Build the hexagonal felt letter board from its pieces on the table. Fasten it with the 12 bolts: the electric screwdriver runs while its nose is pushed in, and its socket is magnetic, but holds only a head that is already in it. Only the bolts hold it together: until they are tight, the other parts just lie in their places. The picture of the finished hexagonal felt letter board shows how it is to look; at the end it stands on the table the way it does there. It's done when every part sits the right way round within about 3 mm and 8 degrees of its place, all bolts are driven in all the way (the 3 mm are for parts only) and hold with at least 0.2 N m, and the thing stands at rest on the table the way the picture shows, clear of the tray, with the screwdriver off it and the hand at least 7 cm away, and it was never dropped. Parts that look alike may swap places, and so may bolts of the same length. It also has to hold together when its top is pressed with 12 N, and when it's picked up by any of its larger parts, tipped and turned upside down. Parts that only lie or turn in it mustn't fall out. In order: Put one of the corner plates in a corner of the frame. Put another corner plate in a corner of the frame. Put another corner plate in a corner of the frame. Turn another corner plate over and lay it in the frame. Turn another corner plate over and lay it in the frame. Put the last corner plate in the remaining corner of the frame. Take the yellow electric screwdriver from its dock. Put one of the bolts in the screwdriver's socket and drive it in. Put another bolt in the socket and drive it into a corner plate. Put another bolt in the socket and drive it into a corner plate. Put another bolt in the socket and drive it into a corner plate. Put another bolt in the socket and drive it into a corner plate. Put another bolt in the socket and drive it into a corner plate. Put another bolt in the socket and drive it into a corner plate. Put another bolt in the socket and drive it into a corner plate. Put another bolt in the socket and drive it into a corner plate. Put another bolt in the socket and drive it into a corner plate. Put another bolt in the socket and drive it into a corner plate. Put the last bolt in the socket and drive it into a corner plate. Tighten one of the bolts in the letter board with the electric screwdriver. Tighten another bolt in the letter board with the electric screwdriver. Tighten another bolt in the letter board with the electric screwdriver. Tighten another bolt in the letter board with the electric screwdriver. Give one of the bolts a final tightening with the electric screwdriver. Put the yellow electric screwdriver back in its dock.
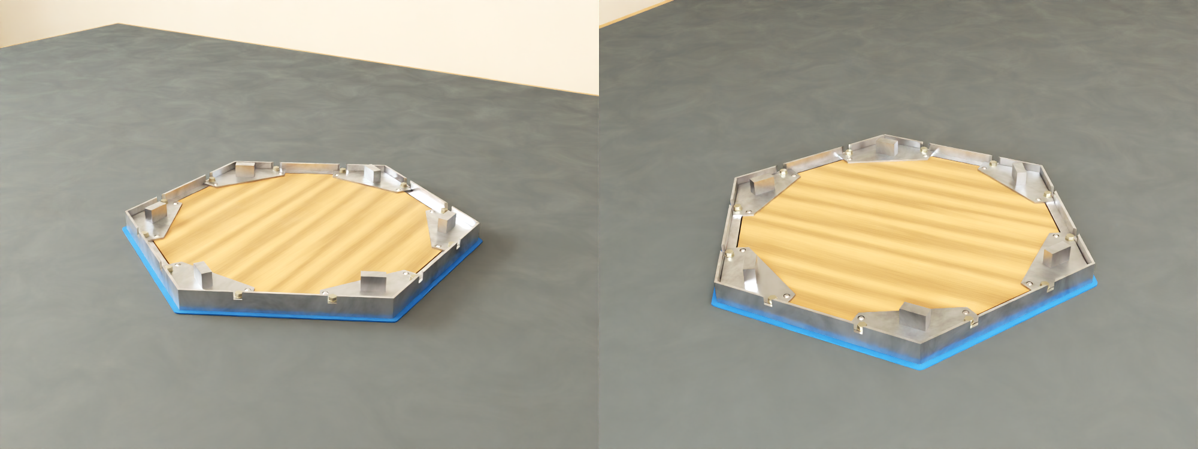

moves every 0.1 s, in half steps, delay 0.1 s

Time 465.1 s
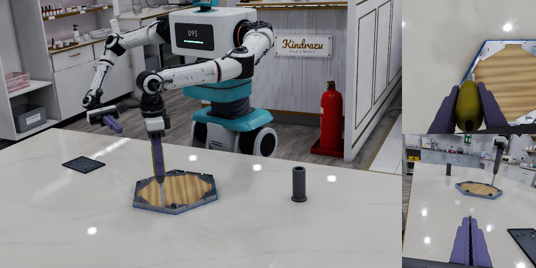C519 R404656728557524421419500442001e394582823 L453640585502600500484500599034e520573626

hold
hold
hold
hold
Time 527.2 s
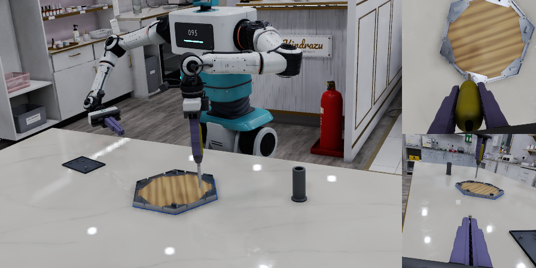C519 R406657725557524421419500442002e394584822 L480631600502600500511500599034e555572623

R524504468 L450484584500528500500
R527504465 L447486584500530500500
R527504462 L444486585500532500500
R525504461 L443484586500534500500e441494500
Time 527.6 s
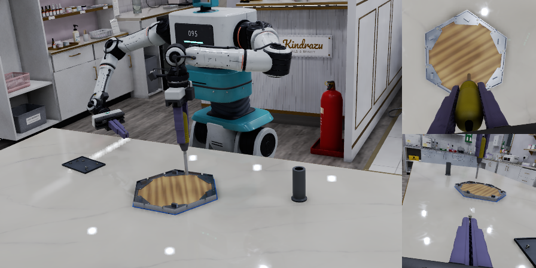C519 R412658717557524421419500441002e393586820 L468628619502600499533500594034e547572622

R524504462 L444484585501534501500
R524502465 L447486582503534500500
R520504472e498508482 L447488582503534500500
R515504478 L446486583500534500500
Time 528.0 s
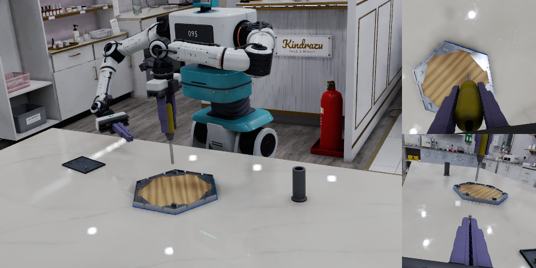C519 R417659709557524421419500441002e392590816 L455625638502600499556499583034e533571623

R512504484 L448486586499536501500
R511504488 L451486586500536500500
L451486583501534501500
R501500499 L450488581501534501500
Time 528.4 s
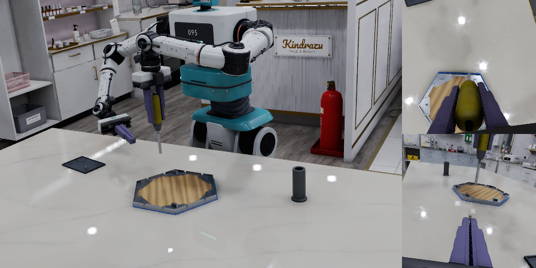C519 R420660706557524421419500442002e392591813 L444622658502600499576500565034e517570627

R500500500499500499500 L447488582501534501500
L444490582500534500500
L443486583500532500500e426482551
L443482586501532501500
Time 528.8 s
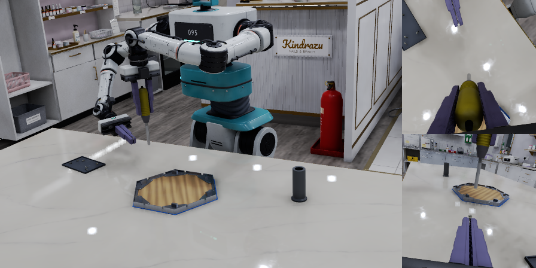C519 R420660706557523421419500442002e392592813 L432620677502600498590499543034e500568636

L443482586500530503500
L446488586500528503500
L452496576501526501500
R500498500 L462506563501520501500
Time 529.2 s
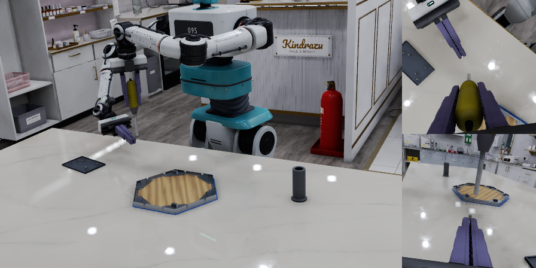C519 R420660706557523421419500442002e392591812 L420617697501600498598499522034e485565650

L472510542500514503500
L483510525499508501500
L492506512500504500500
hold
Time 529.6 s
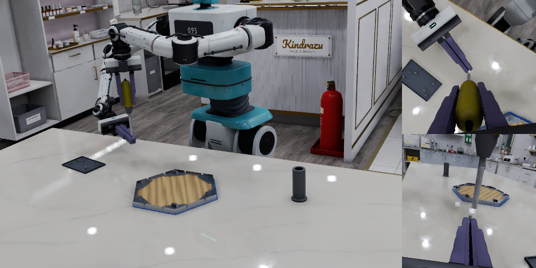C519 R420660705557523421419500442002e392591812 L415620706501600498599499512034e478565659

L501498501
hold
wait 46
L500500500
L500504503
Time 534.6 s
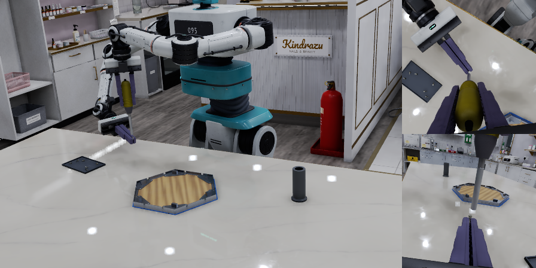C519 R420660705557523421419500442002e392591812 L415620706501600498599499512034e478565659

L502506504
L502508504
L502508504
L500510503
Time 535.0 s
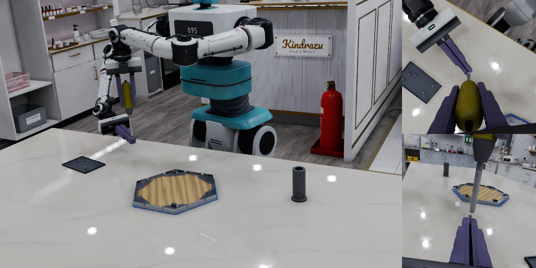C519 R420660705557523421419500442002e392591812 L416621706501600498599499512034e478566659

L499510501
L500510500
L500510500
L501510499
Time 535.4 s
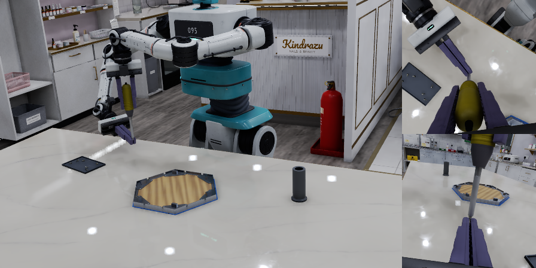C519 R420660706557524421419500442002e392591812 L416624707501600499599499512034e478567659

hold
L503508500
hold
L501508499
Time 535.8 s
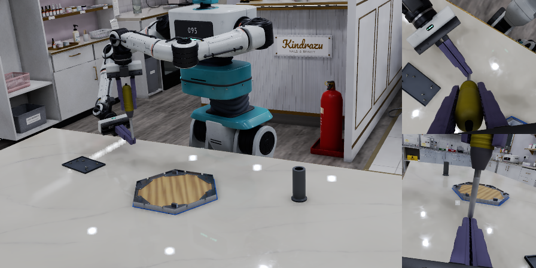C519 R420660705557524421419500442001e392591812 L416624707501600499599500512034e478568659

R500494500 L501504499
L503498500
L503494500
L503494500
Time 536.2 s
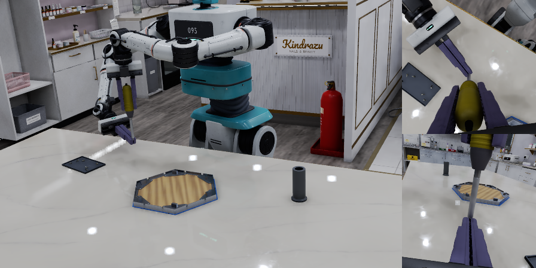C519 R420660705557524421419500442001e392591812 L416624707501600499599500512034e478568659

L500494500
L500496500
hold
hold
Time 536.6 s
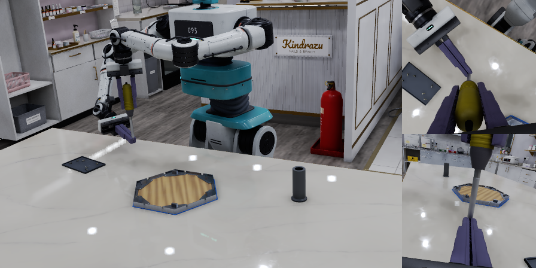C519 R420659705557523421419500441001e392590812 L416623707501600498599500512034e478567659

hold
hold
hold
hold
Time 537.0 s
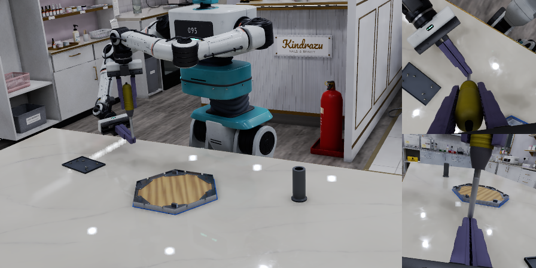C519 R420659705557523421419500441001e392591812 L416623707500600498599500512034e478568659

R500502500500500500514
R500502500500500500508
hold
hold
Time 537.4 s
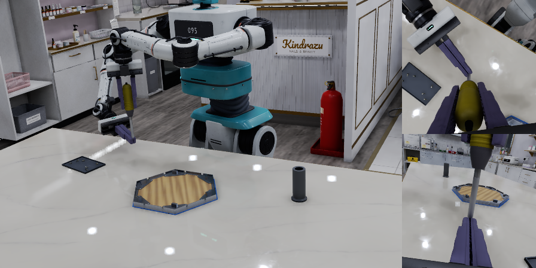C519 R420659705557523421419500441003e392591812 L416623707500600498599500512034e478568659

hold
hold
hold
hold
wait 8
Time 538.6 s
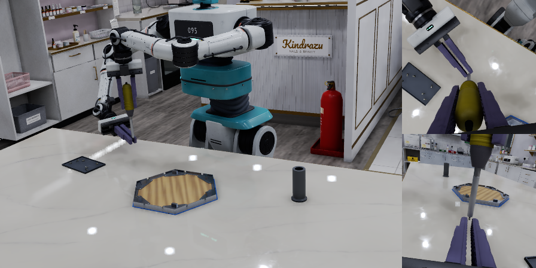C519 R420660705557523421419500441008e392591812 L416623707501600498599499512034e478567659

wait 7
R499500504 L500494500
R492502512 L500486500
R485502522506502500500 L504480496500498500500
R479502532515506495500 L515478484500494500500
R475500534528508487500 L528480469500492500500
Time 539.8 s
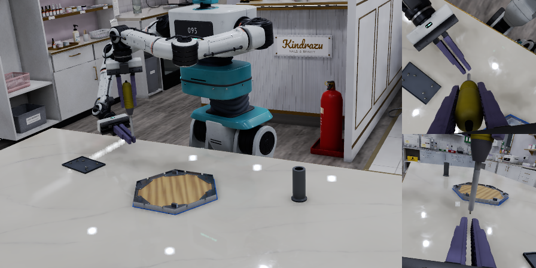C519 R418660708557524421419501442008e392590814 L416621707501600498599500512034e478566659

R476494529539512484500 L542488457500492500500
R475492515546514482500 L549496450500490500500e544496443
R477494492547516481500e487460493 L554502444500488500500e554482438
R475500474547520481500 L557506441500488497500
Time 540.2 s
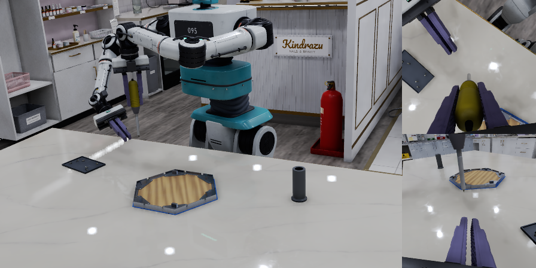C519 R413659714553539425415525453008e392581819 L424619698500600498598501519034e485566649

R475504469547524484500 L558510439500486497500e561498445
R475510471546526485500 L558512439501486499500
R475508471543528485500 L558508442500486500500
R473508473545530487500 L560508444499486499500
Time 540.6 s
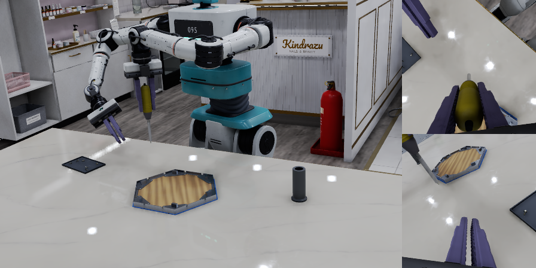C519 R408659709548557433415548480008e387574812 L436621684500600499596500529034e499565636

R473510473543532488500 L560506444500486497500
R475510474542532490500 L558504442501486499500
R475510477542534490500e486462435 L558506442500486500500
R475508477541538491500e492470438 L557508441499486499500e577500475
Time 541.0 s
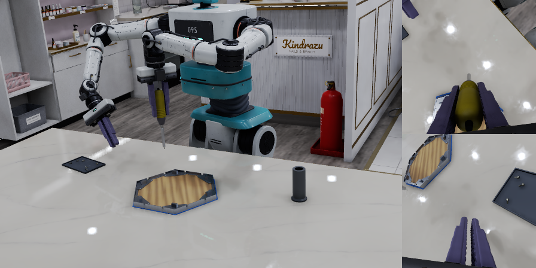C519 R403661703540573444419557517008e383566799 L449623671500600499592500539034e515568628

R475508477541538494500e493472437 L554510441500486497500
R475506474538540497500e497474432 L554510441499486499500
R472508474537542498500e501480433 L557510441499486499500
R471504473535542500500e504484436 L557504444500486500500e579498491
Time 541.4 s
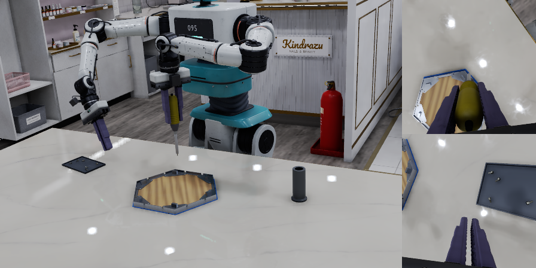C519 R397662698530586459432550554008e381560785 L461625657501600499587500549034e532569623

R472504474534544501500e506492435 L559504445500486500500
R472504471531544504500e509498435 L559506445500488500500e579494502
R472508474531544504500e513506436 L560510444500488497500
R469508474530546506500e516510436 L558510442500488497500
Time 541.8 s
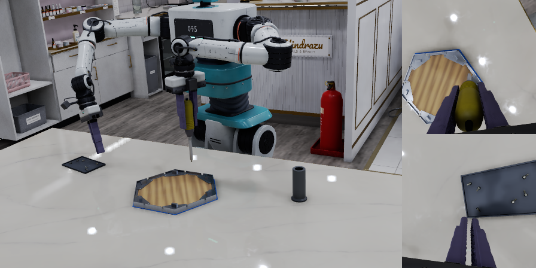C519 R391662691518595474455532583008e382558771 L474627644500600499582500557034e550568622

R469508472527546509500 L553510445500488500500
R473518476525544512500e525516428 L548520454500490500500
R475524480522540512500 L538530462499492499500e543506512
R478522485517534511500e523522448 L526528472499494499500
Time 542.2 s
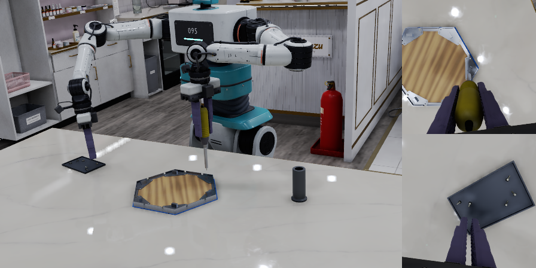C519 R385665685507599490485510598008e387561755 L486631632501600499577500564034e565570625

R487516491510522507500 L514522485e517500508
R496516499506512505500 L508516497500498500500
R496504496502506504500 L501504499
L501502501
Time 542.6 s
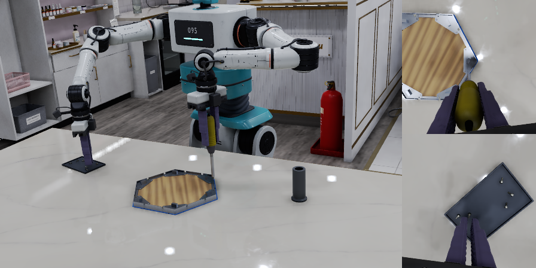C519 R381669682500600499503501600008e391563746 L490636628501600499575500567034e569570626

hold
R500498500
hold
hold
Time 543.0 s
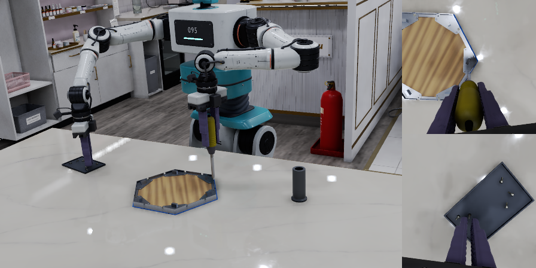C519 R381670682500600500504500600008e391564746 L490636628501600499574500567034e569570626

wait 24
R500508500 L494500503
R500514500500498500500 L492502506
R501518499 L493504505
R501516499 L497504503
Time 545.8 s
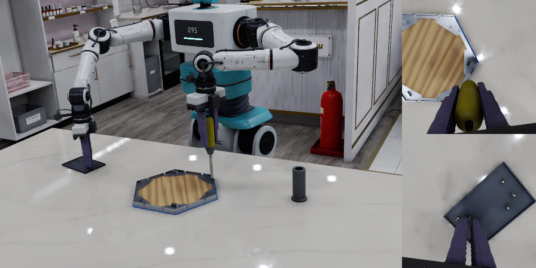C519 R381672682500600500503500600008e391565746 L489637629501600499575500567034e568571626

R501510499 L499502501
hold
hold
L500500500
hold
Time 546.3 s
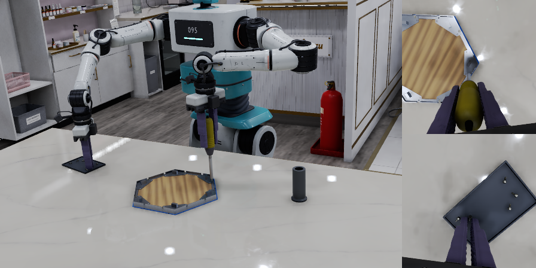C519 R382673682500600500503500600007e392566745 L488637629501600499575500567034e568571626

hold
L500500500
L500502500
L500502500
L500504500
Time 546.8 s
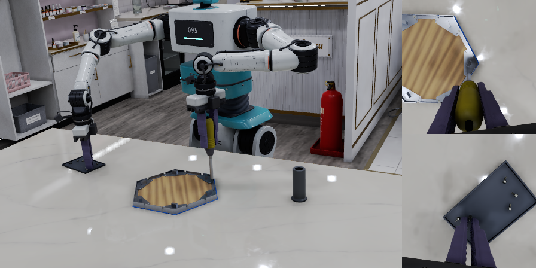C519 R382673682500600500503500600007e392566745 L489638629501600499575500567034e568571626

L499504499
L499502499
hold
L499500501
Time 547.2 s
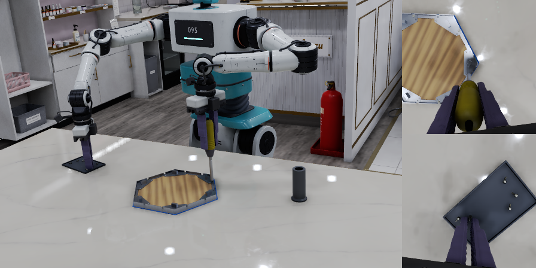C519 R382673682500600500503500600007e392566745 L489639629501600499574500567034e568572626

hold
L500498500
hold
hold
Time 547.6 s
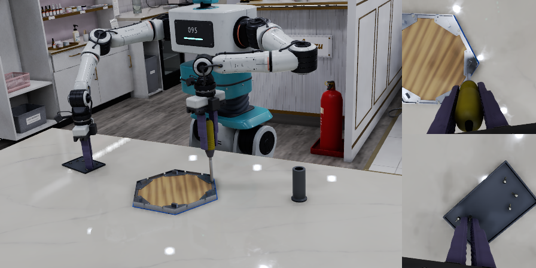C519 R382673682500600500503500600007e392566745 L489639629501600499575500567034e568572626

hold
R500504500499500499492
L500502500
L500506500
L500506500
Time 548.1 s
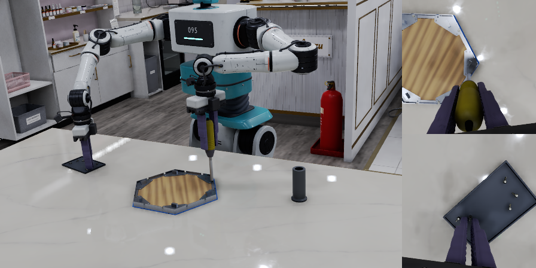C519 R382673682501600499503501600008e392566745 L489639629501600499575500567034e568572626

L499508501
hold
hold
hold
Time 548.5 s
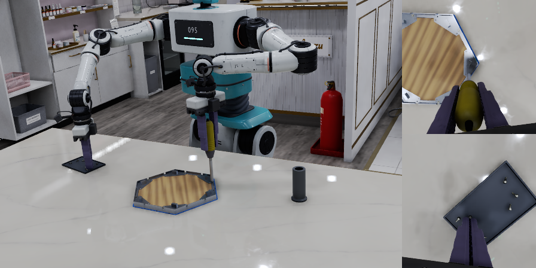C519 R382673681500600499503501600002e392566745 L489640629502600499574500567034e568572626

hold
hold
hold
hold
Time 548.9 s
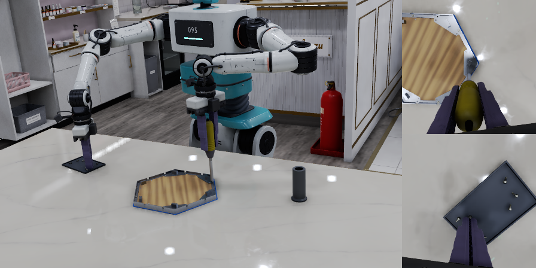C519 R382673681500600499503501600002e392566745 L489640629501600499574500567034e568572626

hold
hold
hold
hold
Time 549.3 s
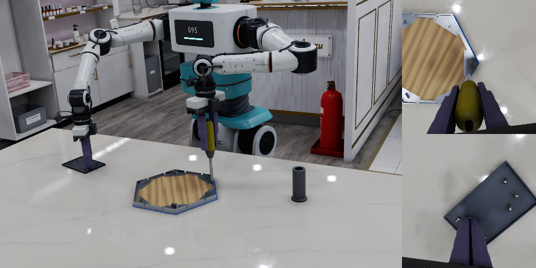C519 R382673681500600499503501600002e392566745 L489640629502600499574500567034e568572626

R500502500 L500506500501498501500
R500492500 L501506501501496501500
R503480500499496499500 L500506503500494500500
R503468500491482495500 L499506501500492500500
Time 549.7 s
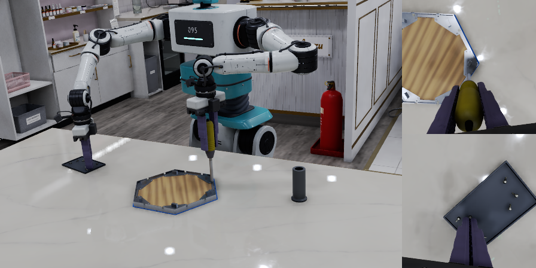C519 R382672681501600499503501600002e391566746 L489640629501600499573500568034e568572626

R504466504484470491500 L500506500501490501500
R508466512478460488500 L500506500501490501500
R514470521475456488500 L499506501500488500500
R515478528474456490500 L499506501500488500500
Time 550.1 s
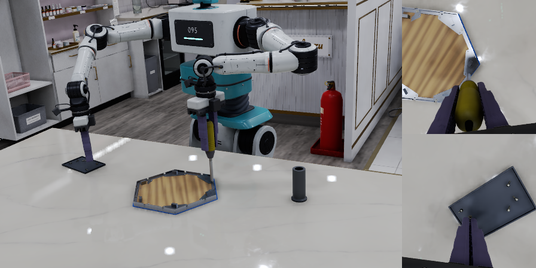C519 R383665683507599489483512598002e387562756 L489640629501600499569500573034e568572626

R517486532471454493500 L500506500501490501500
R520492532470454494500 L500506500501490501500
R521496530469456496500 L499506501500488500500
R518496530467458497500 L499506501500488500500
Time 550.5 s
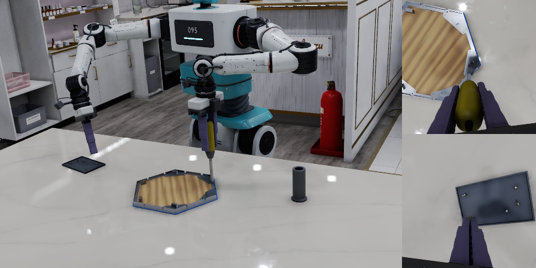C519 R387661690519594473452533581002e382564774 L489640628502600499562500578034e568572626

R518496530466458499500 L499506501500488500500
R517494529465458500500 L500506500501488501500
R517494529463460502500 L500506500500490503500
R517496529461462505500 L500506500500488503500
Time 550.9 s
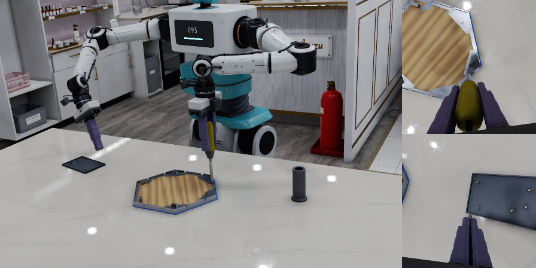C519 R390660698530585457431551552002e382570792 L489640628502600499555499584034e567573626

R518496530461462507500 L499506501500488500500
R518494530459464509500 L499506501500488500500
R515492530458466510500 L499506501500490500500
R517492532457468512500 L500506500500490503500
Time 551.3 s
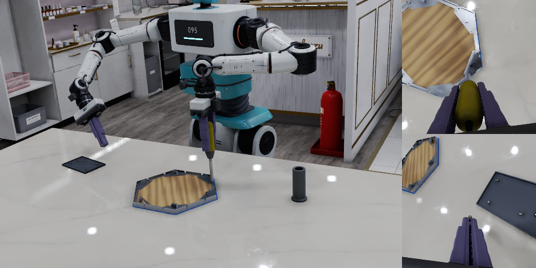C519 R394660705540572444419556514002e385576805 L489641628502600499547500588034e567573626

R517492532457468512500 L500506500500490503500
R516492533455470513500 L500500500500490500500
R513492533454474515500 L499496501500494500500
R516492533453476516500
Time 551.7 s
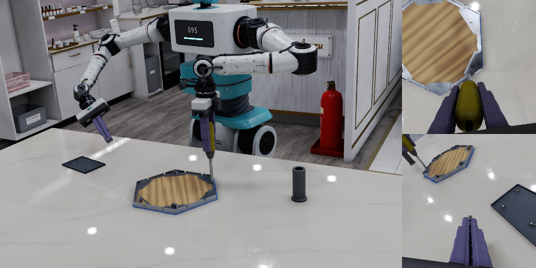C519 R397658712549556433415547477002e390581815 L489640628502600500540500591034e567573626

R519492536453478519500
R519492539453480519500
R519492539453482519500
R517494537457486517500
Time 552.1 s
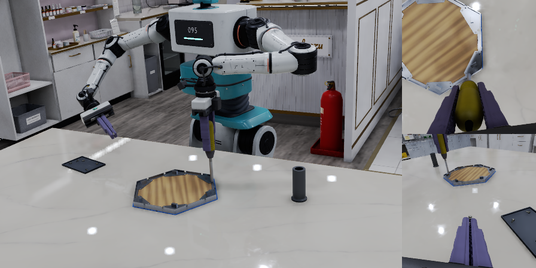C519 R400657719554537425416522451002e394584821 L489640628502600499540500592034e568573626

R514496535465490514500
R513496531479494508500
R510500525
hold
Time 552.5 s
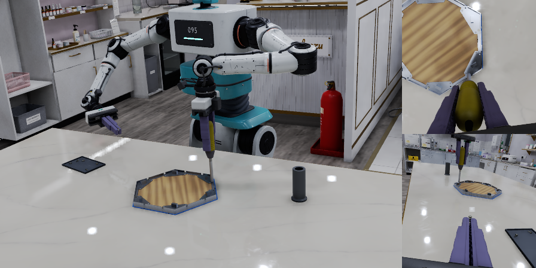C519 R403656727557524421419500442002e397586824 L489640628502600499540500592034e567573626

hold
R500500500
hold
hold
L500506500
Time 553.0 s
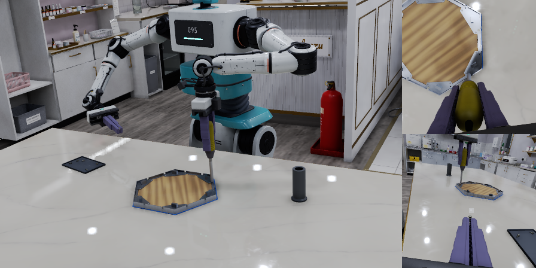C519 R404656728557523421419500441002e397586825 L489640628502600499540500592034e567573626

L499516501
L499516501
L499506501
L499500501
